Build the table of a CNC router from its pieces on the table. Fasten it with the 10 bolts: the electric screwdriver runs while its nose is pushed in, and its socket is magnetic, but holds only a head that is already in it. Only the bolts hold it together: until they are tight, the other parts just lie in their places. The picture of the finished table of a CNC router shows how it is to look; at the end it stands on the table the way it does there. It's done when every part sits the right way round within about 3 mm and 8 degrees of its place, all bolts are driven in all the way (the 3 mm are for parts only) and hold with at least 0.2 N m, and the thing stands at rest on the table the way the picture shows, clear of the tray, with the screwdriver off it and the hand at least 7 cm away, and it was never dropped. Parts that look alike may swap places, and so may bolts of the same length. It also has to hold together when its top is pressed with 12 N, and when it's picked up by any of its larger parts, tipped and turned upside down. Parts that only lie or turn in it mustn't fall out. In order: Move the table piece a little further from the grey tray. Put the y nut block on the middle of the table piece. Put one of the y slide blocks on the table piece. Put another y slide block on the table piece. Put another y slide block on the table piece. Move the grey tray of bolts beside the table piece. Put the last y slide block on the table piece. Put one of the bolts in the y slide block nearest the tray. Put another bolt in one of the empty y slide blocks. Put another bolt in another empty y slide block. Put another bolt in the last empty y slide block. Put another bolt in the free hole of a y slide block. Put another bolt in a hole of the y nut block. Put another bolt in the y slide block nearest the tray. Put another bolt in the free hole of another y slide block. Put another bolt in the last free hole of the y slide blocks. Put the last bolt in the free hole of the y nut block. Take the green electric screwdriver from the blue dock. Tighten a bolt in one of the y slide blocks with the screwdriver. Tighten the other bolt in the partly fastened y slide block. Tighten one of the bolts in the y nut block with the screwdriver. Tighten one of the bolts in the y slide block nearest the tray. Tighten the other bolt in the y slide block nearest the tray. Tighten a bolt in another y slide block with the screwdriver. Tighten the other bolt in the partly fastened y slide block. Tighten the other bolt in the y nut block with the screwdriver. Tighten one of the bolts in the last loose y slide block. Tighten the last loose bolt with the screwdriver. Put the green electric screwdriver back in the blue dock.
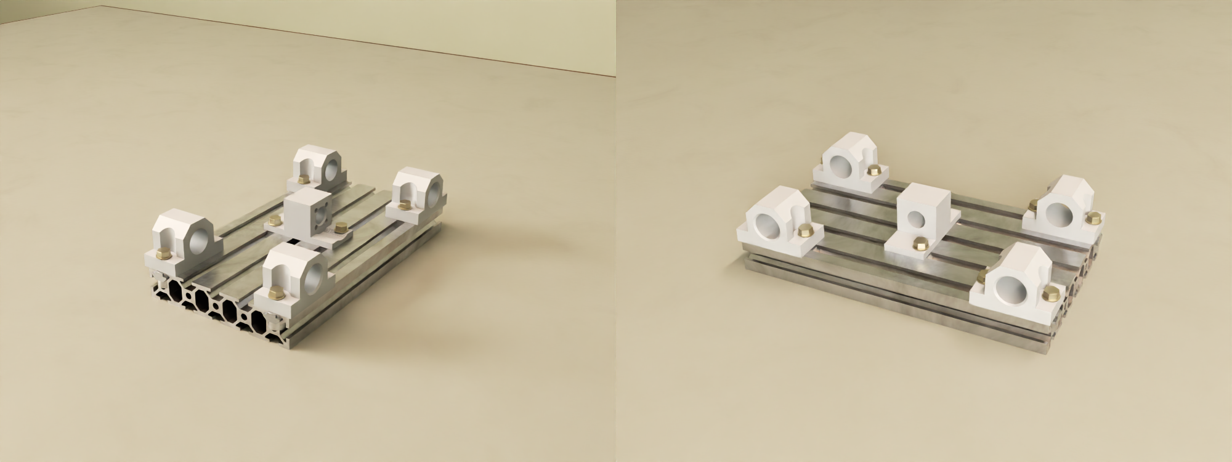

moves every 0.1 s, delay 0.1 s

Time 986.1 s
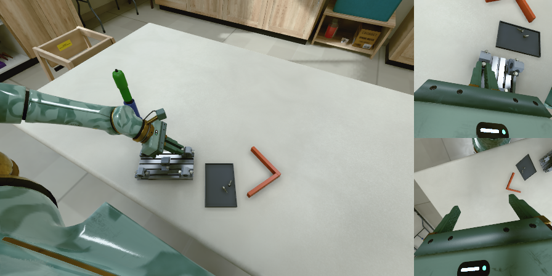C552 R578537277499600501413499549110e620501221 L479641349570571503502502400008e394556316

hold
hold
hold
hold
hold
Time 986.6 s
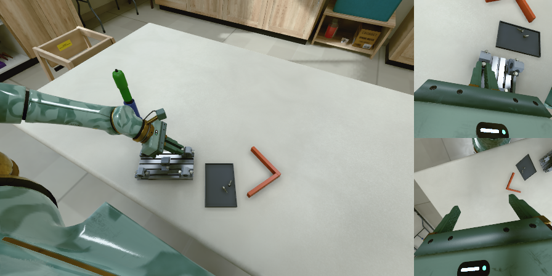C552 R578537277499600501413499549110e620501221 L479641349570571503502502400008e394556316

hold
hold
hold
hold
hold
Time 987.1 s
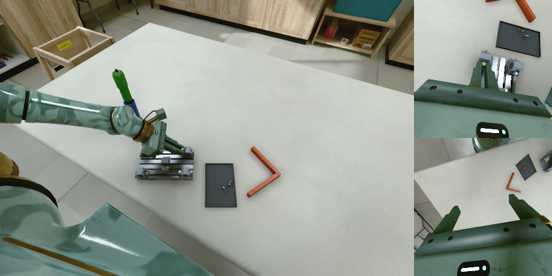C552 R578537277499600501413499549110e620501221 L479641349570571503502502400008e394556316

hold
hold
hold
hold
hold
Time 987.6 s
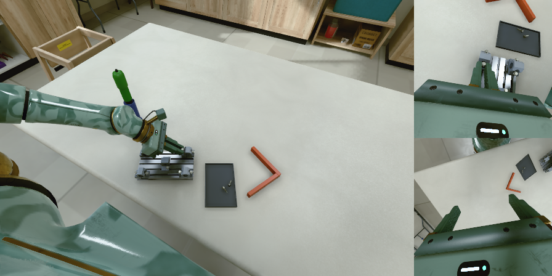C552 R578537277499600501413499549110e620501221 L479641349570571503502502400008e394556316

hold
hold
hold
hold
hold
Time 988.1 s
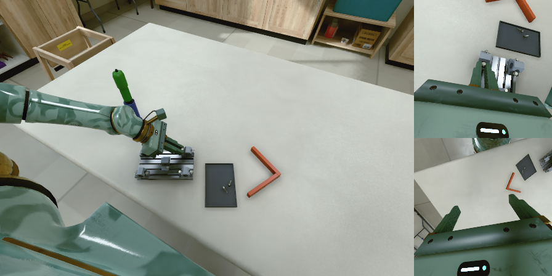C552 R578537277499600501413499549110e620501221 L479641349570571503502502400008e394556316

hold
hold
hold
hold
hold
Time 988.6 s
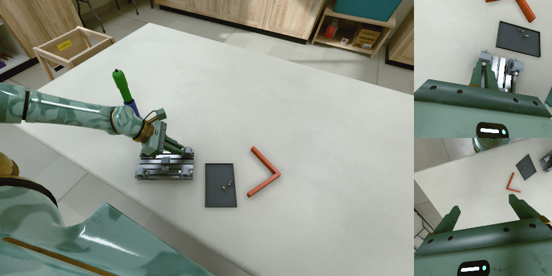C552 R578537277499600501413499549110e620501221 L479641349570571503502502400008e394556316

hold
hold
hold
hold
hold
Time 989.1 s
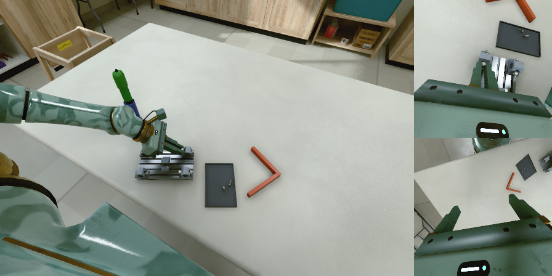C552 R578537277499600501413499549110e620501221 L479641349570571503502502400008e394556316

hold
hold
hold
hold
hold
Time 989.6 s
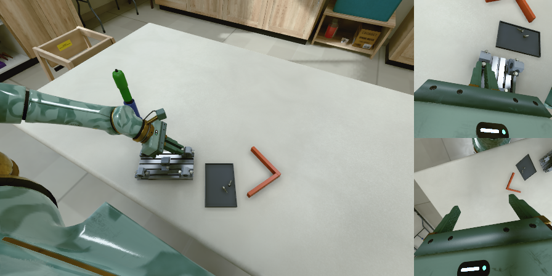C552 R578537277499600501413499549110e620501221 L479641349570571503502502400008e394556316

hold
hold
hold
hold
hold
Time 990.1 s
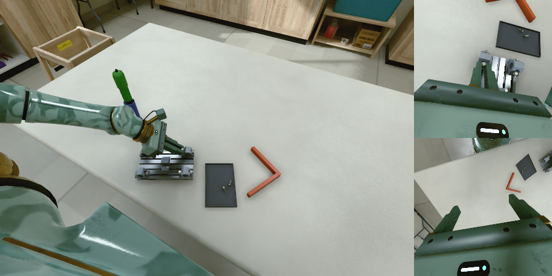C552 R578537277499600501413499549110e620501221 L479641349570571503502502400008e394556316

hold
hold
hold
hold
hold
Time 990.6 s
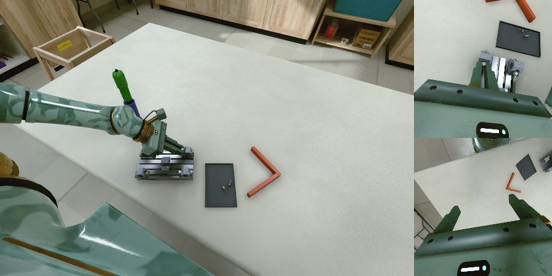C552 R578537277499600501413499549110e620501221 L479641349570571503502502400008e394556316

hold
hold
hold
hold
hold
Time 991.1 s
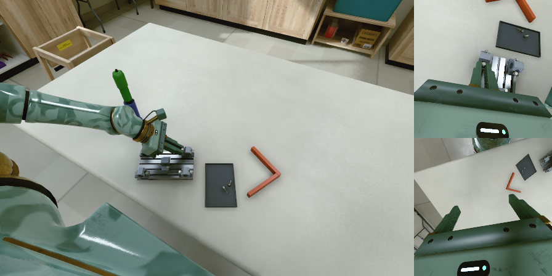C552 R578537277499600501413499549110e620501221 L479641349570571503502502400008e394556316

hold
hold
hold
hold
hold
hold
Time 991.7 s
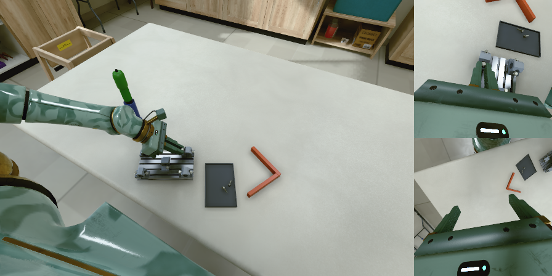C552 R578537277499600501413499549110e620501221 L479641349570571503502502400008e394556316

hold
hold
hold
hold
hold
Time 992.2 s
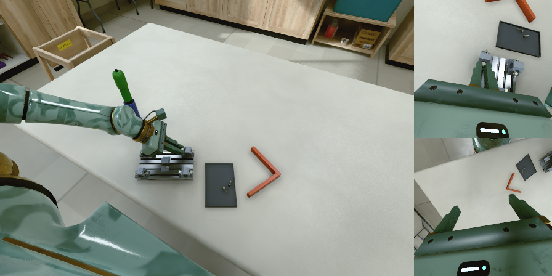C552 R578537277499600501413499549110e620501221 L479641349570571503502502400008e394556316

hold
hold
hold
L499499499500500501500
L500498499
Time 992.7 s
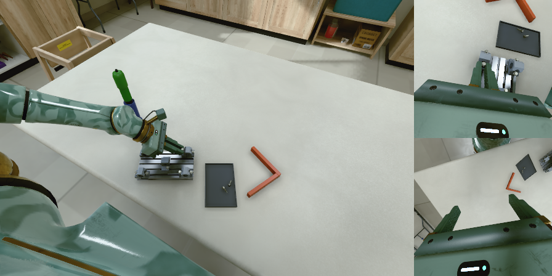C552 R578537277499600501413499549110e620501221 L479641348570571503503502400008e394556317

hold
hold
hold
L500500500
L500501500
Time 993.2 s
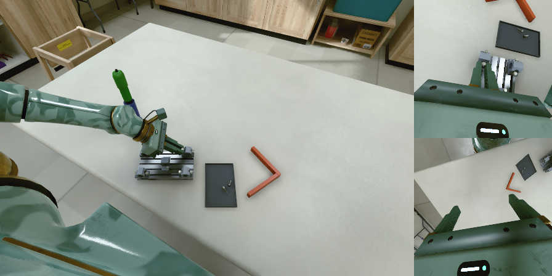C552 R578537277499600501413499549110e620501221 L479641348570572503502502400008e394556317

L500501501
hold
L499500500
L499501499
L499500498
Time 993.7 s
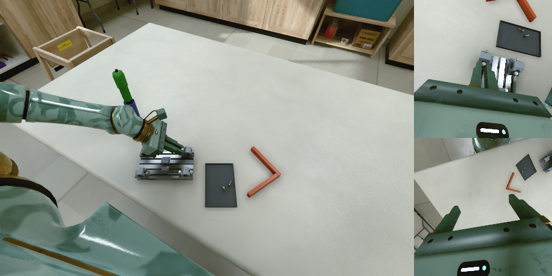C552 R578537277499600501413499549110e620501221 L479641349570572503502502400008e394556317

L500500498
L501500499
L502500500
hold
L500499501
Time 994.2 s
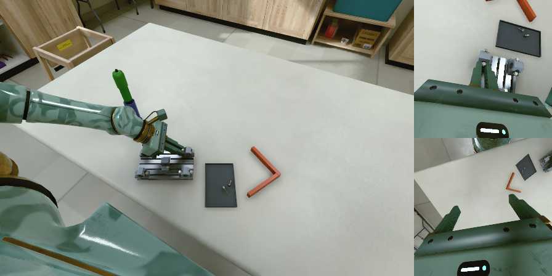C552 R578537277499600501413499549110e620501221 L480641348570572503502502400008e394556317

hold
hold
L499499499
L499500499
L500502499
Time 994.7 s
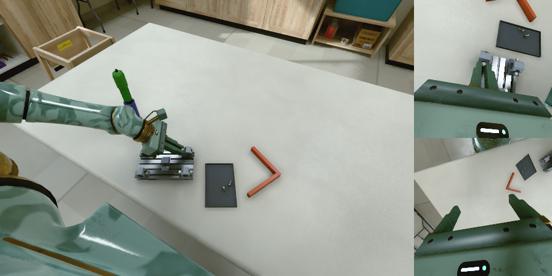C552 R578537277499600501413499549110e620501221 L479641348570572503502502400008e394556317

L500502499
hold
hold
hold
hold
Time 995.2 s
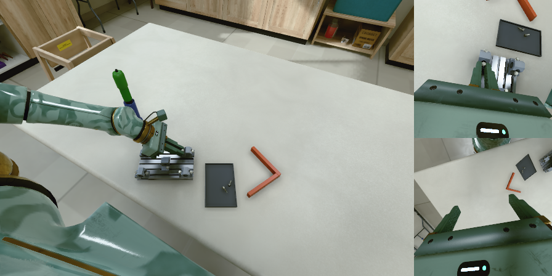C552 R578537277499600501413499549110e620501221 L479642348570572503502502400008e394556317

hold
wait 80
L499500500
hold
L499500500
hold
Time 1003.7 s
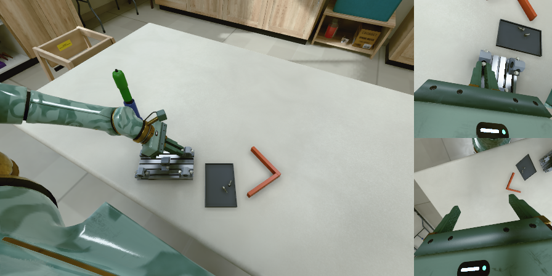C552 R578537277499600501413499549110e620501221 L479642348570572503502502400008e394556317

hold
hold
hold
hold
hold
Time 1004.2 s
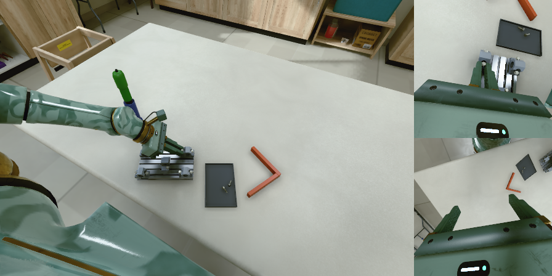C552 R578537277499600501413499549110e620501221 L479642348570572503502502400008e394556317

hold
hold
hold
hold
hold
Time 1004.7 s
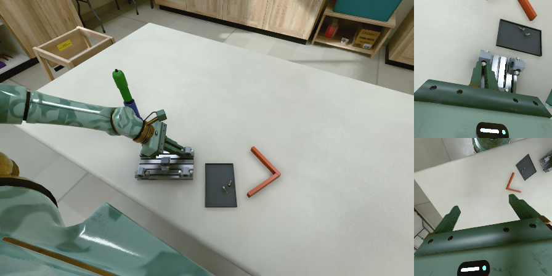C552 R578537277499600501413499549110e620501221 L479642348570572503502502400008e394556317

hold
hold
hold
hold
hold
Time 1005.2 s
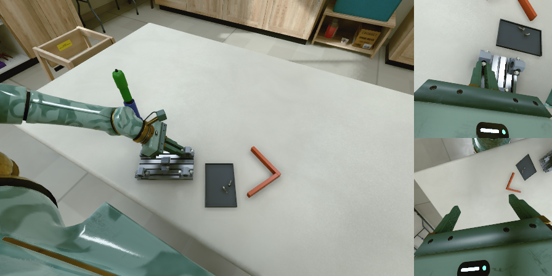C552 R578537277499600501413499549110e620501221 L479642348570572503502502400008e394556317

hold
hold
hold
hold
hold
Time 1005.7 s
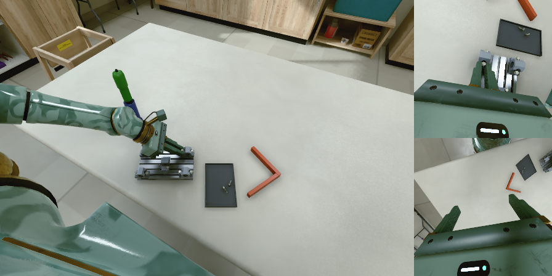C552 R578537277499600501413499549110e620501221 L479642348570572503502502400008e394556317

hold
hold
hold
hold
hold
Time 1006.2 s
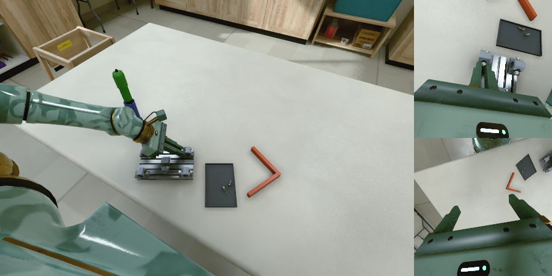C552 R578537277499600501413499549110e620501221 L479642348570572503502502400008e394556317

hold
hold
hold
hold
hold
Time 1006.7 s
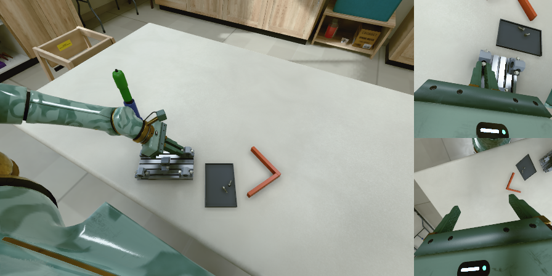C552 R578537277499600501413499549110e620501221 L479642348570572503502502400008e394556317

hold
hold
hold
hold
hold
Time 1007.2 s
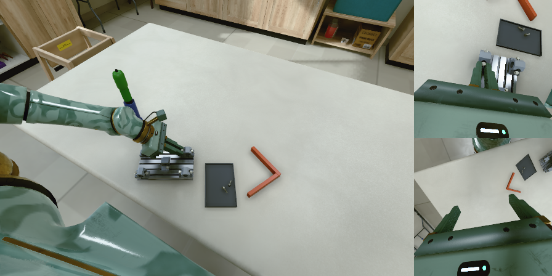C552 R578537277499600501413499549110e620501221 L479642348570572503502502400008e394556317

hold
hold
hold
hold
hold
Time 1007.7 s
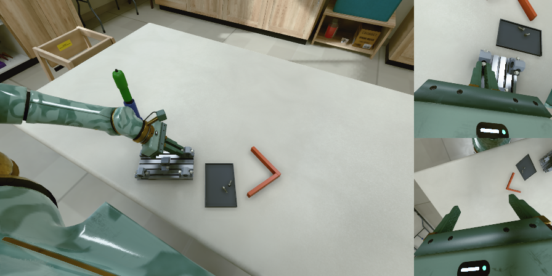C552 R578537277499600501413499549110e620501221 L479642348570572503502502400008e394556317

hold
hold
hold
hold
hold
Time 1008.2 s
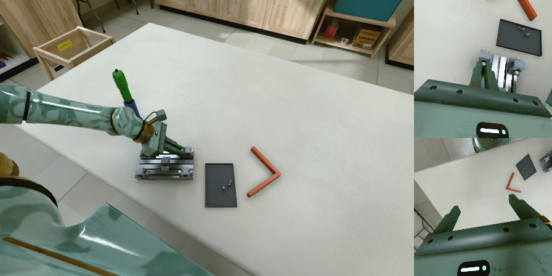C552 R578537277499600501413499549110e620501221 L479642348570572503502502400008e394556317

hold
hold
hold
hold
hold
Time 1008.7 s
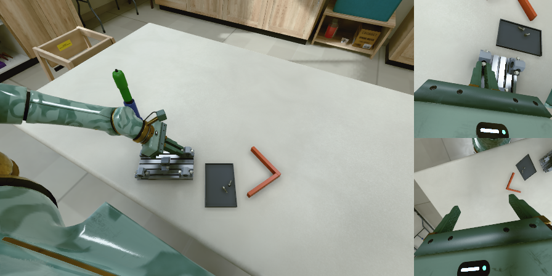C552 R578537277499600501413499549110e620501221 L479642348570572503502502400008e394556317

hold
hold
hold
hold
hold
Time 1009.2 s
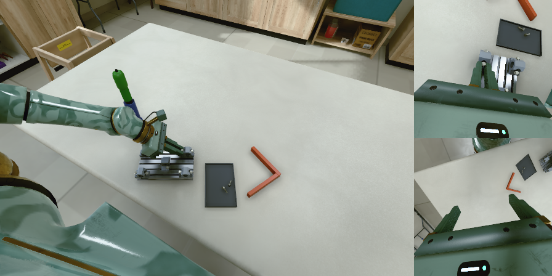C552 R578537277499600501413499549110e620501221 L479642348570572503502502400008e394556317

hold
hold
hold
hold
hold
